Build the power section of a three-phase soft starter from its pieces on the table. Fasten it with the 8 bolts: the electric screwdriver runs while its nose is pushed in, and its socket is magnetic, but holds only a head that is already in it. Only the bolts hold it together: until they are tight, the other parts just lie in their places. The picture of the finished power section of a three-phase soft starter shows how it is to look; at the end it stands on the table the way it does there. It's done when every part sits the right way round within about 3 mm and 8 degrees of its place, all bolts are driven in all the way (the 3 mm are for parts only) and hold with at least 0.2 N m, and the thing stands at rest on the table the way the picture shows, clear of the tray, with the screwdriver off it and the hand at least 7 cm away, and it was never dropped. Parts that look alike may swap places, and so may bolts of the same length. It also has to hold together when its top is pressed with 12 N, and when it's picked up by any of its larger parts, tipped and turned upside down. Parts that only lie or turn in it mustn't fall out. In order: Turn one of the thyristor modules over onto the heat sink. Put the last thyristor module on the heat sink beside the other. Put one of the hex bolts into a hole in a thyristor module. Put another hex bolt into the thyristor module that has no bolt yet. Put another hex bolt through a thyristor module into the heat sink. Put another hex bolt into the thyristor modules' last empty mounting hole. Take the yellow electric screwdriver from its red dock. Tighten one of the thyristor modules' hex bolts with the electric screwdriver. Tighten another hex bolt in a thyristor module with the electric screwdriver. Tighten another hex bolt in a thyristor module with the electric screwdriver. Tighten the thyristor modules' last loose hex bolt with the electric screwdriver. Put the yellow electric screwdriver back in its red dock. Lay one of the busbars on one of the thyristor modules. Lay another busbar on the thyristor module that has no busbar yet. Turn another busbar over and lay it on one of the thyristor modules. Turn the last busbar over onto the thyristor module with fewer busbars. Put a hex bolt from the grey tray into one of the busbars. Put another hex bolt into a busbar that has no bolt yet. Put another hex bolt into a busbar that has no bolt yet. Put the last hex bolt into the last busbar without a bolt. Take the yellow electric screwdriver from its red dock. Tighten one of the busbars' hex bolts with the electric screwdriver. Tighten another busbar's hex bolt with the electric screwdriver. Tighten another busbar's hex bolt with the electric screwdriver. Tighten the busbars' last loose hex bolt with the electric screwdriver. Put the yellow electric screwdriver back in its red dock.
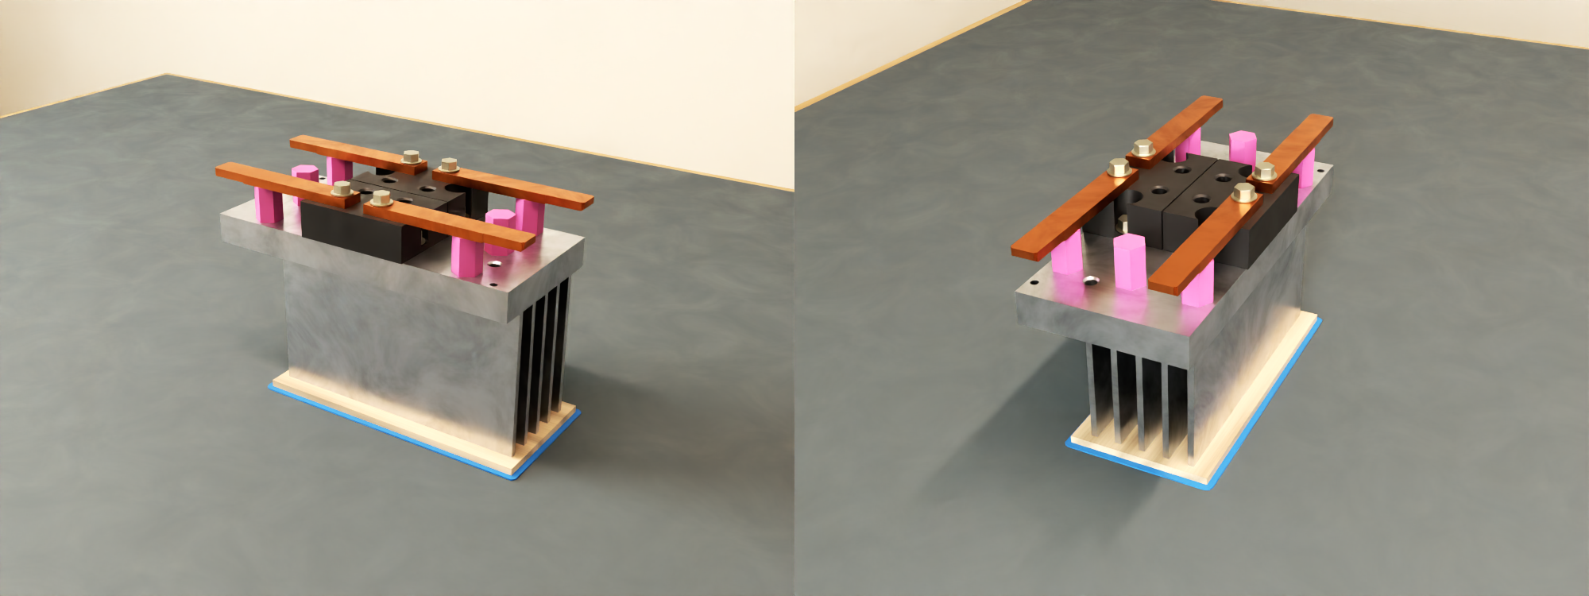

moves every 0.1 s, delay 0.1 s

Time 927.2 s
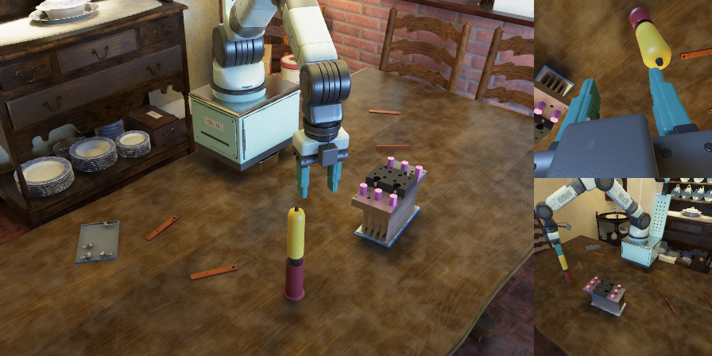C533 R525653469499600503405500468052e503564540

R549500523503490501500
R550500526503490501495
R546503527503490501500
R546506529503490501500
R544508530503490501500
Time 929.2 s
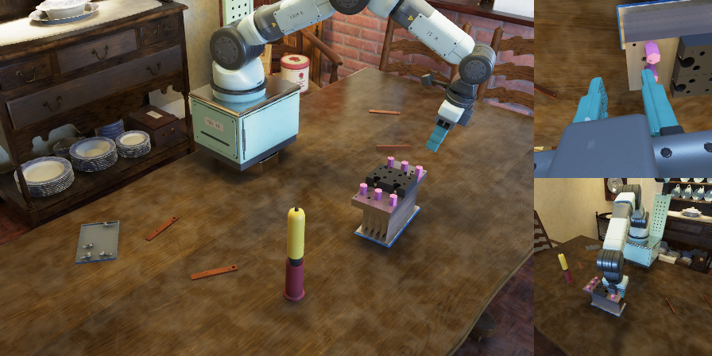C533 R604670545477596514450501413037e548579565

R516513548501491503500
R513513549501491503500
R511514551501490503500
R510515550501490503500
R509516551501490503500
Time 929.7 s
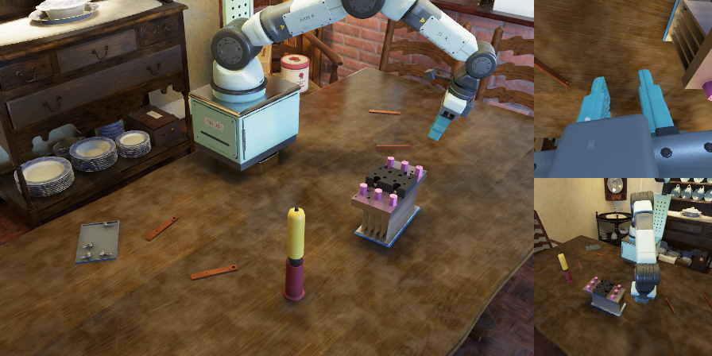C533 R611677571470595511466501406032e557584577

R506517550501490503495
R505517550501490503500
R504518549501491503500
R502520549501491503500
R499521547500491503500
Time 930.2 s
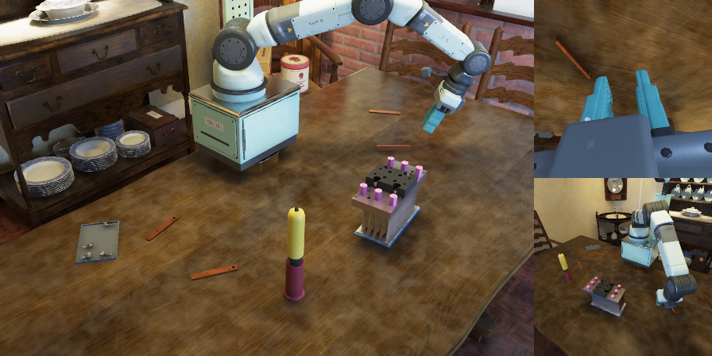C533 R614686597463593507483501401027e564592591

R497522545500491503500
R496524544500491503500
R496530537500492502500
R496535527500495501500
R496534515
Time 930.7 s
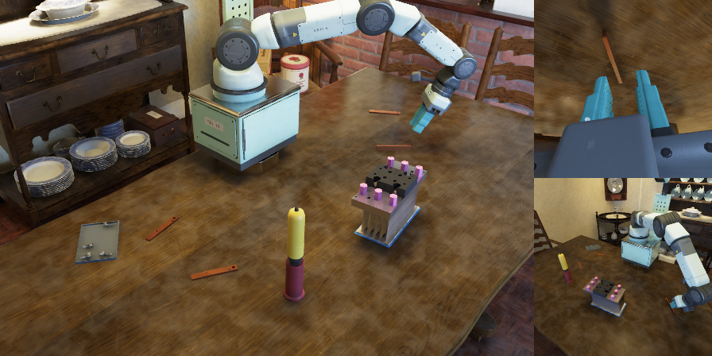C533 R613700619458591501499500400027e568604605

R497527505500499500500
R500516500
R500506500
hold
hold
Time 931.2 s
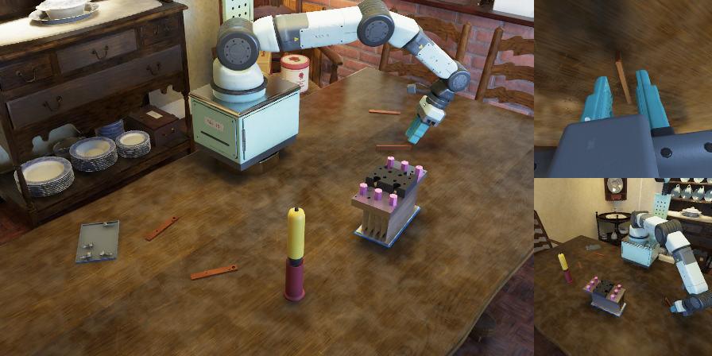C533 R612710622457591500500500400027e569612608

R500500500
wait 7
R500501500500500500494
R499507501
R499515501500500500489
R498520501
R499519502
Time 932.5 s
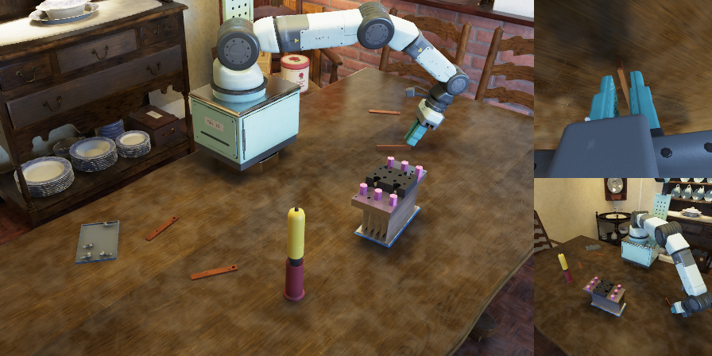C533 R611714622457590500500500400016e570614608

R499512502
hold
hold
R500500499500500500483
hold
R500500500
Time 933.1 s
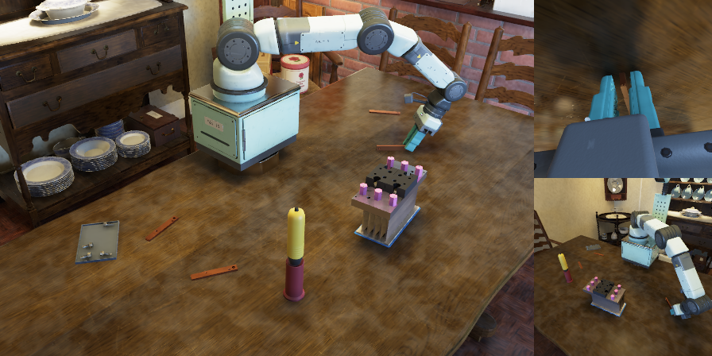C533 R611718622458591500500500400016e570618609

hold
hold
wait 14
R500498500
R500491500
R500480499
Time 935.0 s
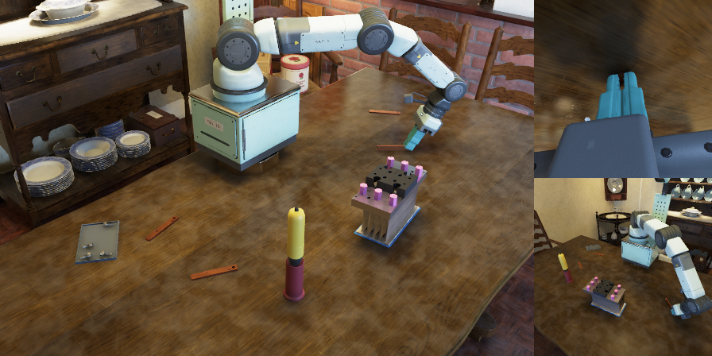C533 R611718622458591500500500400004e570618609

R500467497500499498500
R498459493499498496500
R496452488498497492500
R494451483497496489500
R493452480495495487500
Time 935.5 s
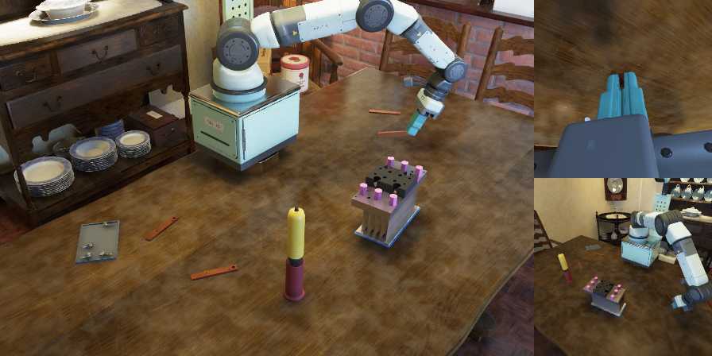C533 R610701620464593498502499400004e566598607

R493456479494495486500
R493460477493494485500
R493464476492493484500
R492470476491493485500
R491474476490493486500
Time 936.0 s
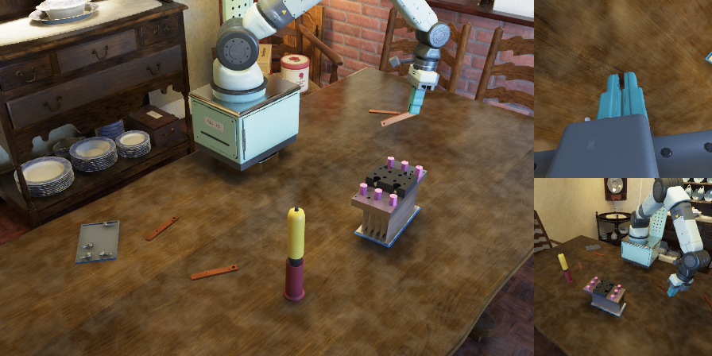C533 R606679608491598485511486402004e551568606

R491478476489494487500
R492480476488494487500
R493483476487494487500
R493485476486494488500
R492486475485495489500
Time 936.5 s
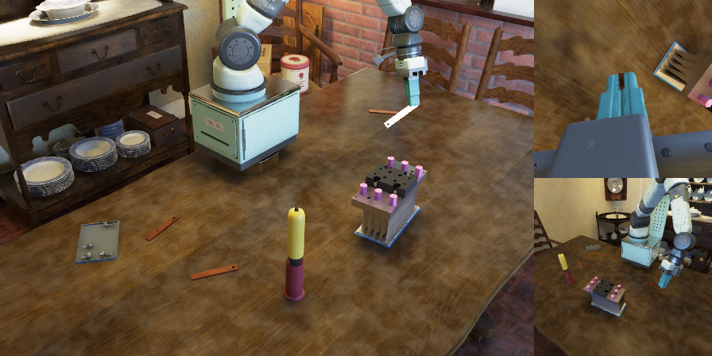C533 R602668595518592466516463408004e536554613

R491487475484495489500
R490487476483495490500e487501539
R490487477483496491500
R490488477482497492500
R490489477482497493500
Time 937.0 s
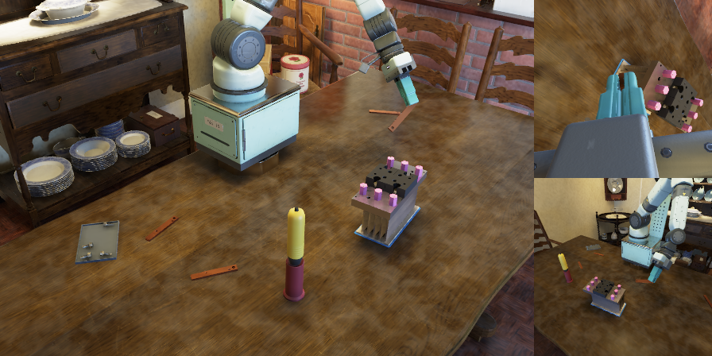C533 R597661582538574445514437424004e528552631

R490490476481498493500
R490492476481498493500
R490495477481498494500
R490499478481499495500
R490503479481500496500
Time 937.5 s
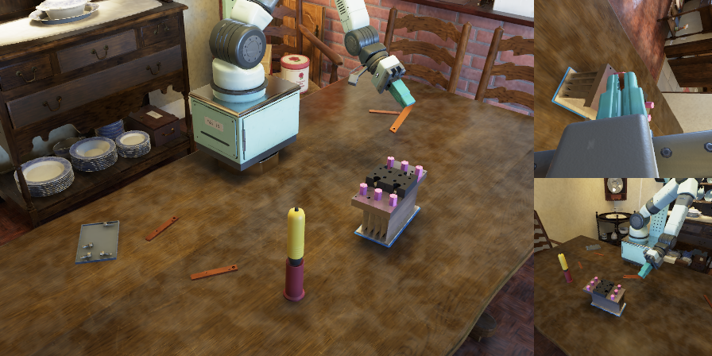C533 R592656570549548427508414449004e530561645

R490506479481500496500e526542520
R489510478481501496500
R489514480481501497500
R489521481481502498500
R490528483483503498500e525574514
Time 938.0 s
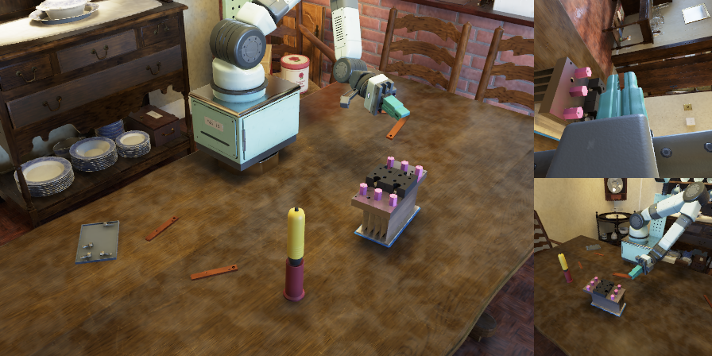C533 R587660559551517416502402481004e543583654

R492532487488502499500
R496533493493501500500
R498529497497501500500
R499524499
R500515500
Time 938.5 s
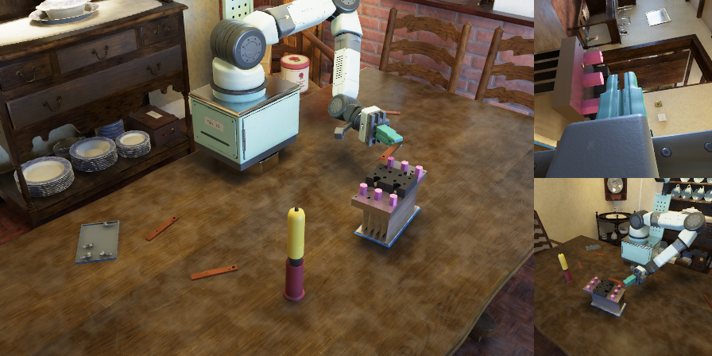C533 R584676554548499413500400501004e553613657

hold
hold
hold
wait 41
R499501500
R498503500
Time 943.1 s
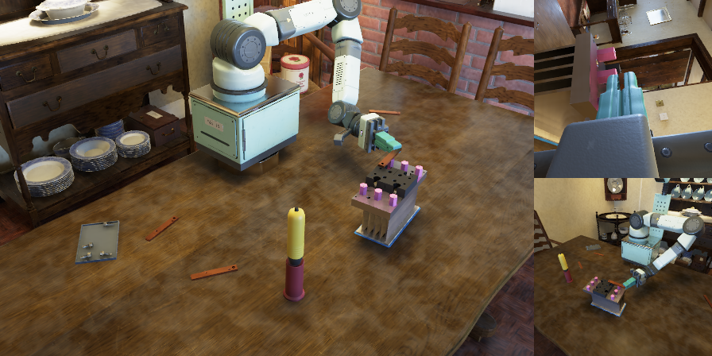C533 R584680554548500412500400500004e553616656

R498503500
hold
hold
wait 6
R500501500
R499502500
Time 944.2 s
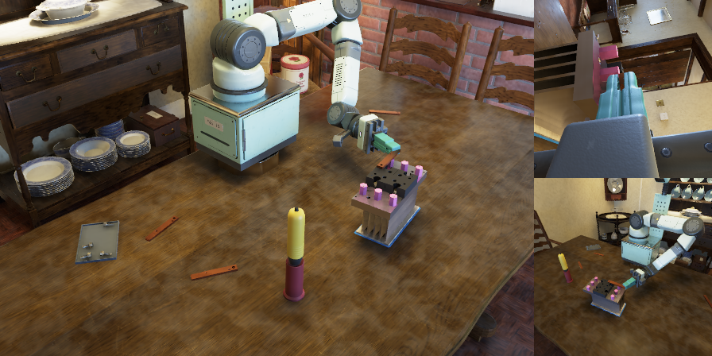C533 R583681554548500412500400500004e554617656

R499503500
R500503500e499503502
R500503500
R500503500
R500500500
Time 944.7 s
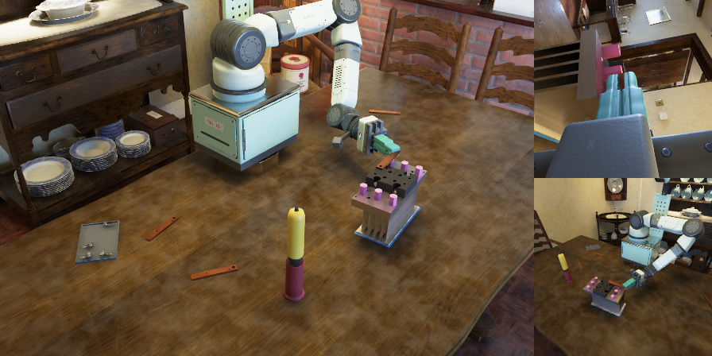C533 R583682554548499412499400501004e553619657

hold
hold
hold
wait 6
R500500500500500500515
R500500500501500500510
